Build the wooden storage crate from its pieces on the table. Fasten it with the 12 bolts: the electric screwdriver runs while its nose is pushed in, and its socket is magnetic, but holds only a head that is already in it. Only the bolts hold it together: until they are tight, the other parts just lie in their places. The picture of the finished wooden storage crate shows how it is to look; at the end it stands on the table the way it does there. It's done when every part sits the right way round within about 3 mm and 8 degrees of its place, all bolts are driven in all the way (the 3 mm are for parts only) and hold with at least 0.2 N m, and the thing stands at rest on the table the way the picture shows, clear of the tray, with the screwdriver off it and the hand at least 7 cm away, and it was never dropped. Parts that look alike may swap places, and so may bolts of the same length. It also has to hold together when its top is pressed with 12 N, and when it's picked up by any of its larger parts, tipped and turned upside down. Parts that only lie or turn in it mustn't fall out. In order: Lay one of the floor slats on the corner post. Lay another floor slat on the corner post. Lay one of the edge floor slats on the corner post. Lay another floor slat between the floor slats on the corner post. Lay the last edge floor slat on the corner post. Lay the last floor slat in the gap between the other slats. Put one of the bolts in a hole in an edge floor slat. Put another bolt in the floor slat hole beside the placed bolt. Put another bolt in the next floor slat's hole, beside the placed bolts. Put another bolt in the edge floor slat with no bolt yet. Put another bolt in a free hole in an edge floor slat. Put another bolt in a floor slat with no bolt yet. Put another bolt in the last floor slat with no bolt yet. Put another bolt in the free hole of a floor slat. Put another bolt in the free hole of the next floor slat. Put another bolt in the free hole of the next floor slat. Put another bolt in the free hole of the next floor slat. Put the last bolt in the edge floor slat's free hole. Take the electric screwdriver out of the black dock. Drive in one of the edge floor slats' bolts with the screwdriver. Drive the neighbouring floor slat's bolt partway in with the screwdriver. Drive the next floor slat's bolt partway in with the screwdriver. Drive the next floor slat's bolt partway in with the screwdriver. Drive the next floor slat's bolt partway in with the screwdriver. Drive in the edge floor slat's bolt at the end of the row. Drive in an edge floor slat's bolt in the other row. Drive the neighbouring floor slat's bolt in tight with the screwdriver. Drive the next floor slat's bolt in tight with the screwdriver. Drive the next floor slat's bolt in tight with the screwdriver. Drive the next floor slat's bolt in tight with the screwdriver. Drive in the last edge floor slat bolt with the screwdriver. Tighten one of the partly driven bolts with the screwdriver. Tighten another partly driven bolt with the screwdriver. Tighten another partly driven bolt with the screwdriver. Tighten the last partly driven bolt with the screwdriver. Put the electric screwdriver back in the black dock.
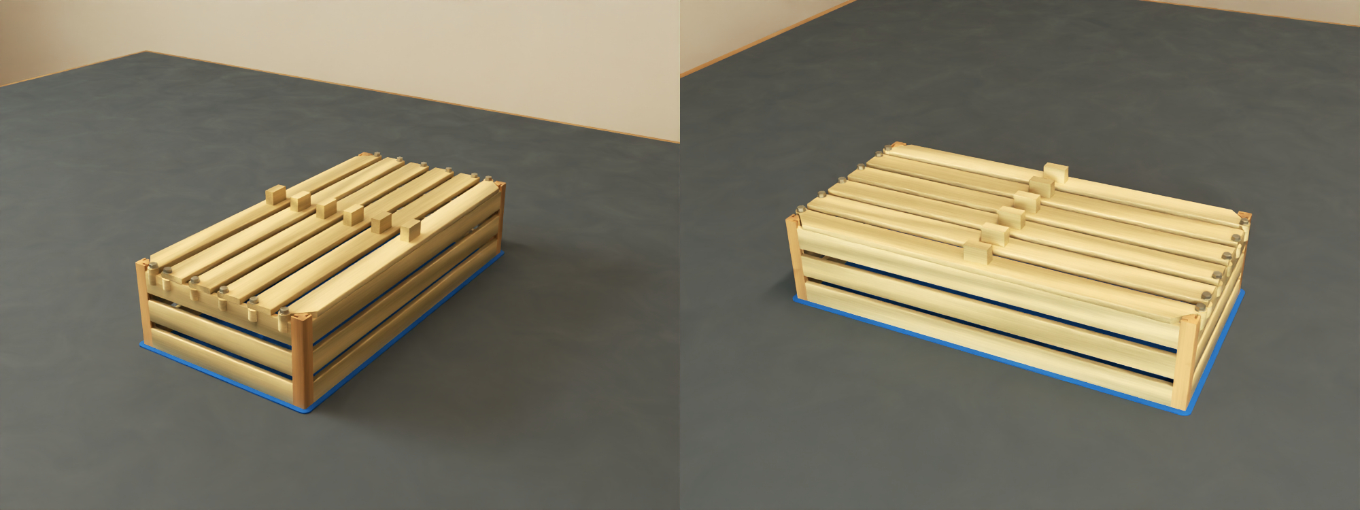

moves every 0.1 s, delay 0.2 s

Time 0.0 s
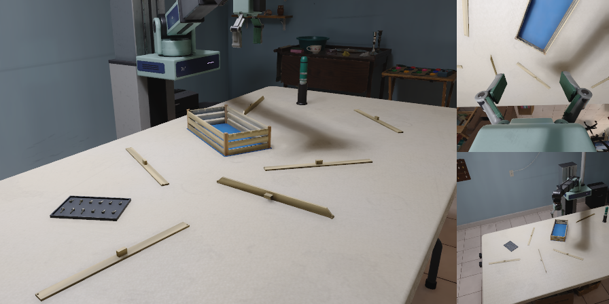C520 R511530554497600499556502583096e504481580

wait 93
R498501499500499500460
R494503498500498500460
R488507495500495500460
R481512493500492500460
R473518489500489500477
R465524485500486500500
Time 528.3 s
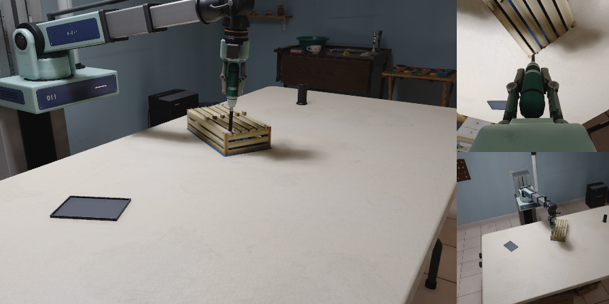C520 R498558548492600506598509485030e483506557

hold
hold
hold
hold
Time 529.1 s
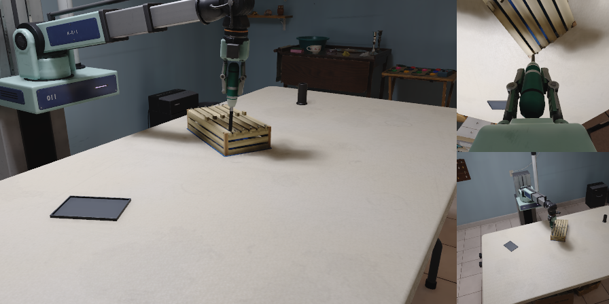C520 R498558548492600506598509485030e483506557

R494500498501500495500
R495501498501500496500
R497502498
R499504499500500499500
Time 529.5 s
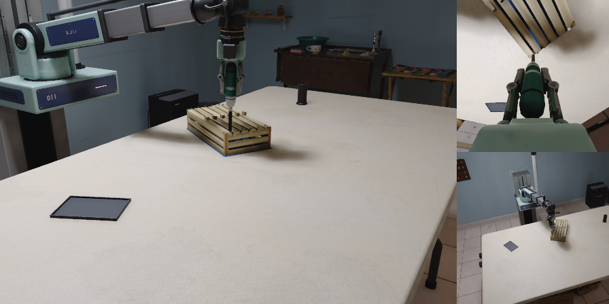C520 R497558547497600507599504485030e478506556

R500505499
R500506499
R500506499
hold
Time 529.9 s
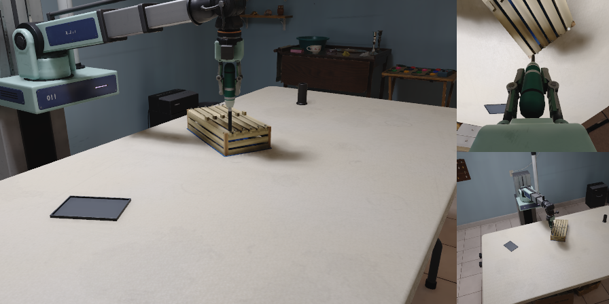C520 R496558547498600508599503485030e478507555

R500505500
hold
hold
hold
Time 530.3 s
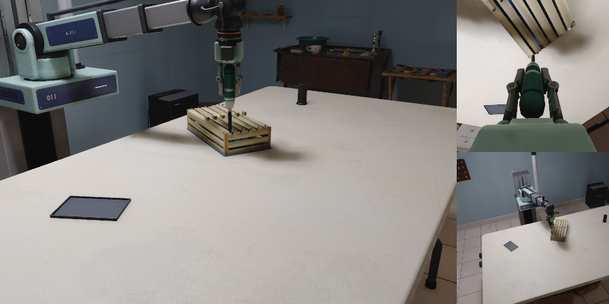C520 R496559547499600508599503485030e478507555

hold
hold
hold
hold
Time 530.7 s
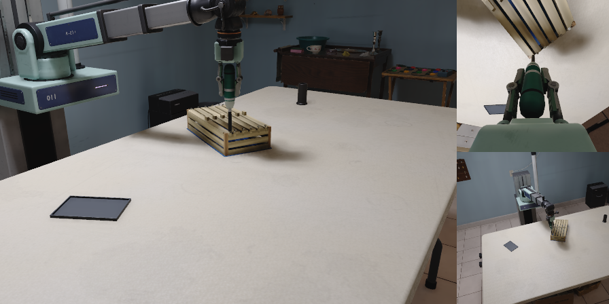C520 R496559547499600508599503485030e478507555

R500504500
hold
hold
hold
